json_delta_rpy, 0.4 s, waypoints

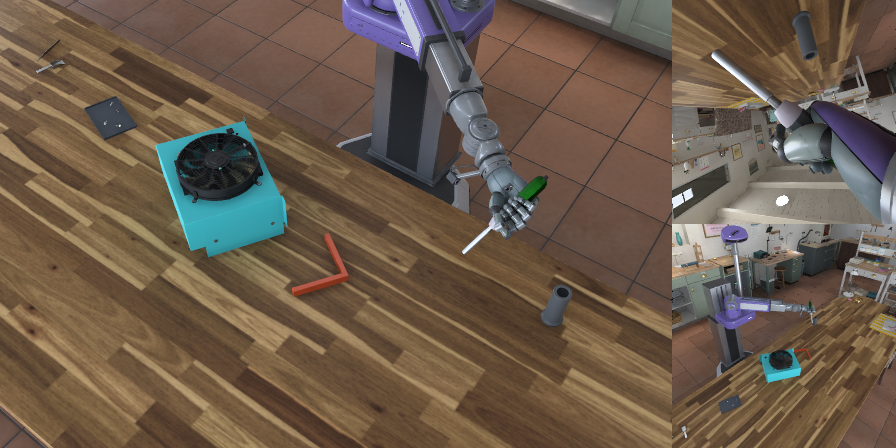R 601 623 284, 88 39 28, -15 78 -60, 0, tips 35 64 103, 19 32 75, 5 29 74, -8 26 69, -19 29 64. Base. Camera 1494 859 1344, -51 -37 -77, -59 81 0

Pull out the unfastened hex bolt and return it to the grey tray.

{"arm": {"position": {"x": 4.3, "y": -98.9, "z": 3.6}, "rotation": {"roll": -15.0, "pitch": -16.8, "yaw": 14.1}, "thumb": {"thumb_x": -1.2, "thumb_y": 1.0, "thumb_z": -0.3}, "index": {"index_x": 0.1, "index_y": -0.6, "index_z": -1.7}, "middle": {"middle_x": 0.1, "middle_y": 0.7, "middle_z": -0.5}, "ring": {"ring_x": -1.2, "ring_y": 0.0, "ring_z": 0.1}, "little": {"little_x": 1.0, "little_y": 0.9, "little_z": -9.9}}}
